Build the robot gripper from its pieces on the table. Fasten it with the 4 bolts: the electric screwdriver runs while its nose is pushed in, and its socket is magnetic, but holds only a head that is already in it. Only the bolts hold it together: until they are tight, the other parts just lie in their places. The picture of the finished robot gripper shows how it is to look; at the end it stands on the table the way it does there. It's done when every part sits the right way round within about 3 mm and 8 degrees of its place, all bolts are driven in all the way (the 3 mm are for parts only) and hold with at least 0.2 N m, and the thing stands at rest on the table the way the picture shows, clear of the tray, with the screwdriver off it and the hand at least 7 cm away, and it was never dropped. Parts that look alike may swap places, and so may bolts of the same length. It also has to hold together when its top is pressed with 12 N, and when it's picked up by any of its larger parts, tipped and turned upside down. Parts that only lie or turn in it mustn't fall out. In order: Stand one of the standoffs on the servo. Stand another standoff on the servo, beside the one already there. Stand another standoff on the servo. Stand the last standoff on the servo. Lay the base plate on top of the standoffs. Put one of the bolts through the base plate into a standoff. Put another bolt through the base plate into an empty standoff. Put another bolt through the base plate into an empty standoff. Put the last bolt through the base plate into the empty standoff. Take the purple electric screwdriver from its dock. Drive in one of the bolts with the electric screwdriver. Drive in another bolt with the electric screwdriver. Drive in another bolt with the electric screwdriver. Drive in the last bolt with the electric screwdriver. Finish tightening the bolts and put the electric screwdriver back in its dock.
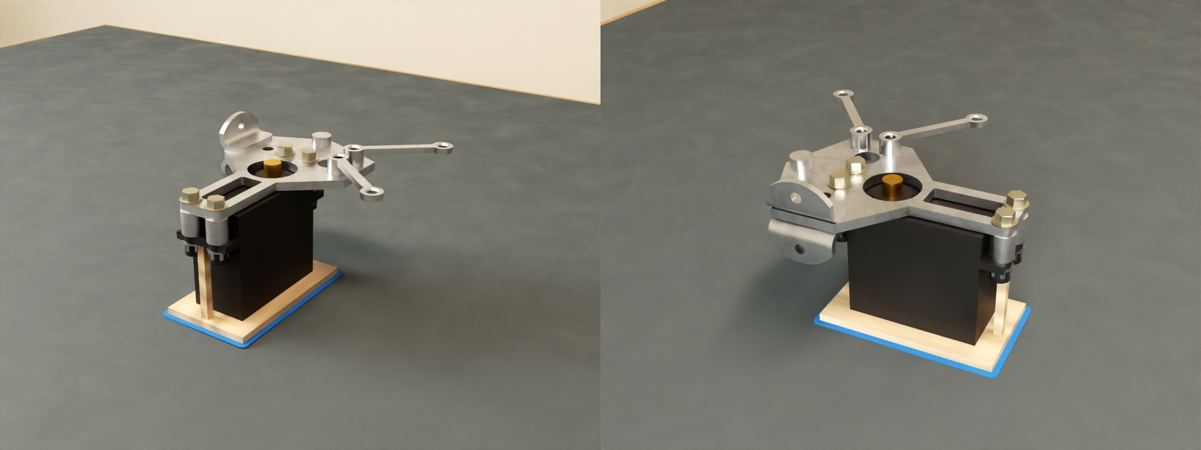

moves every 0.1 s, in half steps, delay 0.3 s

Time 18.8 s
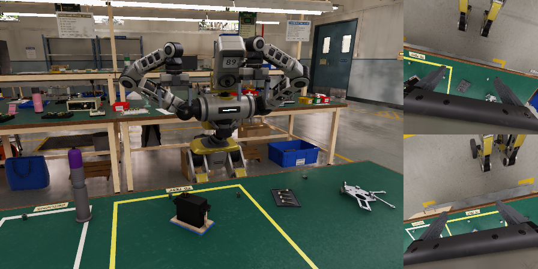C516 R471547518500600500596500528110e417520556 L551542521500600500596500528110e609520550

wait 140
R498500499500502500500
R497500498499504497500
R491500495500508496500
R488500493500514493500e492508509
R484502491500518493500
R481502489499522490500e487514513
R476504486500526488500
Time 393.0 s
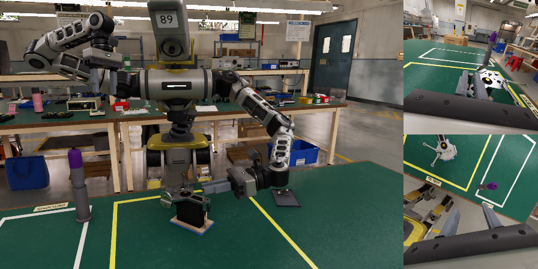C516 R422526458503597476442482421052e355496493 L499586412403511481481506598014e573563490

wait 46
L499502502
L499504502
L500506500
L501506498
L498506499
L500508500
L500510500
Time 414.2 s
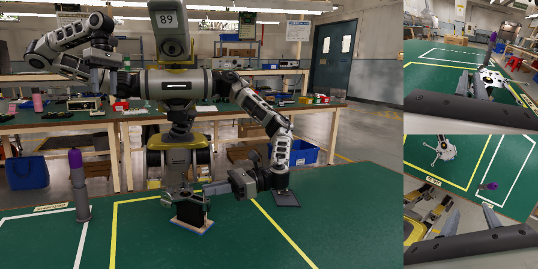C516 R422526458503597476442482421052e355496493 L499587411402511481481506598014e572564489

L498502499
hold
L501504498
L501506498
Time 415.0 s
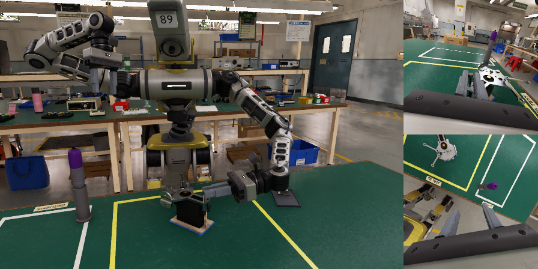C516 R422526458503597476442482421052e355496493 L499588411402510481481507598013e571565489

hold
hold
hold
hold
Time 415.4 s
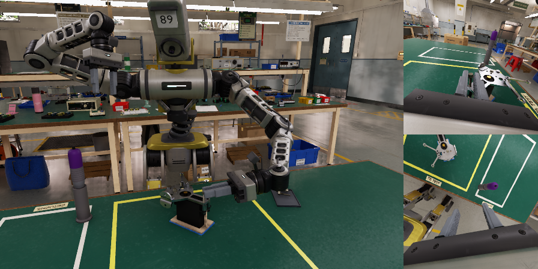C516 R422526458503597476442482421052e355496493 L499588411402511481481506598013e572565489

hold
hold
hold
hold
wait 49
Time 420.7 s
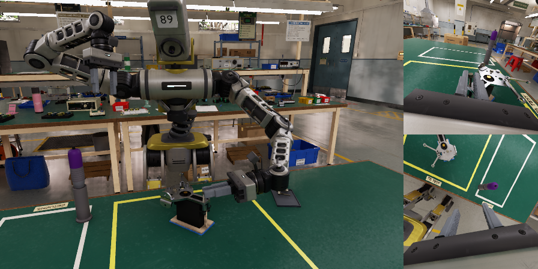C516 R422526458503597476442482421052e355496493 L499588411402511481481506598013e572565489

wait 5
L500498500
L501498498
hold
L499502497
L501504498
L500506500
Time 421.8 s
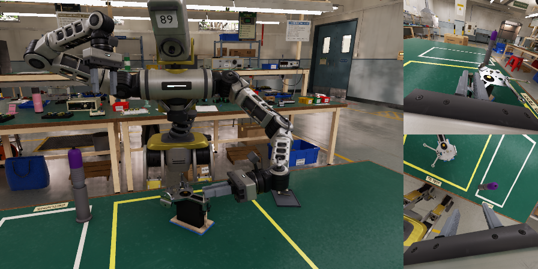C516 R422526458503597476442482421052e355496493 L499588411402511481481506598013e572564489

L500506500
L500512500
L499516502501500498500
L499500502501500498500
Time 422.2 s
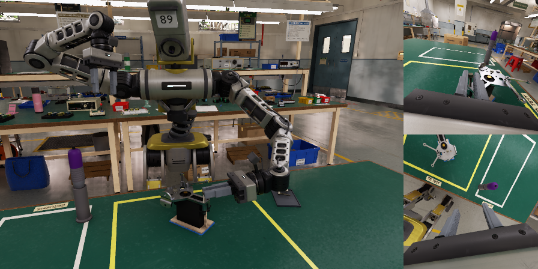C516 R422526458503597476442482421052e355496493 L499588411402510481481507598013e571565489

hold
hold
hold
hold
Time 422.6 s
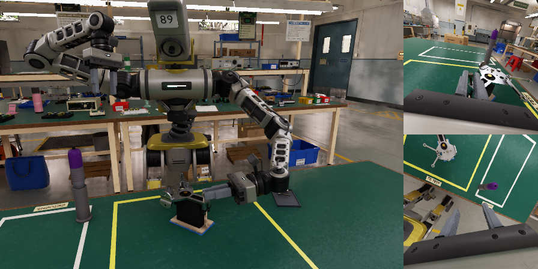C516 R422526458503597476442482421052e355496493 L499589411403511480481506598013e571565489

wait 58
L499500497
L500500496
L502502497
hold
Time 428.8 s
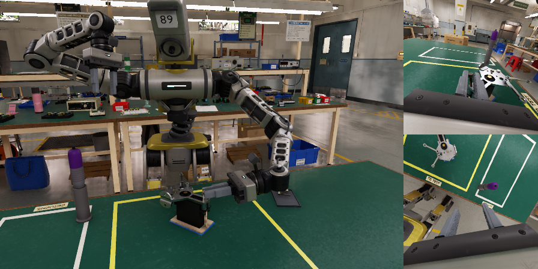C516 R422526458503597476442482421052e355496493 L499588411402511481481507598013e571565489

L500504500501500498500
L499506502
L498508503
L498510503
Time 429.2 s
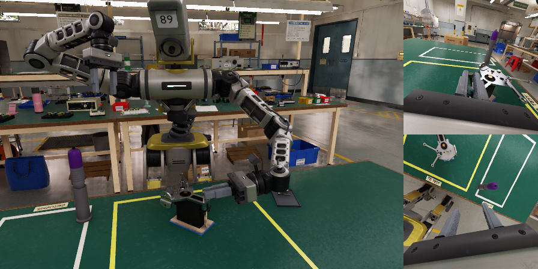C516 R422526458503597476442482421052e355496493 L500589410402511481481506598013e571565489

L497510501
L498510499
L498512499
L498512499
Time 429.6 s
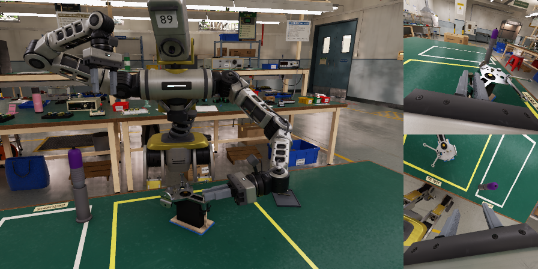C516 R422526458503597476442482421052e355496493 L499590411403511481481506598013e571565489

hold
L499504502
hold
hold
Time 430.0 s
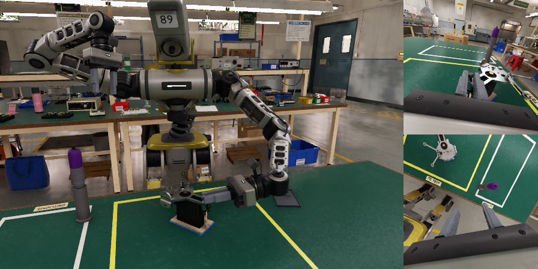C516 R422526458503597476442482421052e355496493 L499592411403511481481506598013e569566488

hold
hold
hold
hold
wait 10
